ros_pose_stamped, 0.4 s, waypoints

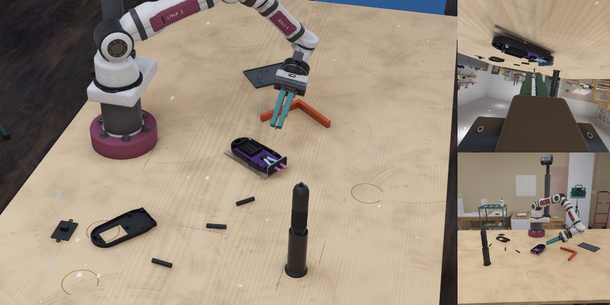R 386 60 82, -10 -88 -46, 99 -6 -11, 6. Camera 686 -1460 1160, -21 77 -60, 96 26 -1
pose: {position: {x: 0.3858, y: 0.0598, z: 0.0815}, orientation: {x: 0.601, y: 0.606, z: -0.408, w: 0.323}}
gripper: {position: 0.0061}

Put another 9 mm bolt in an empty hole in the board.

pose: {position: {x: 0.4022, y: 0.0006, z: 0.0594}, orientation: {x: 0.618, y: 0.513, z: -0.463, w: 0.376}}
gripper: {position: 0.0001}
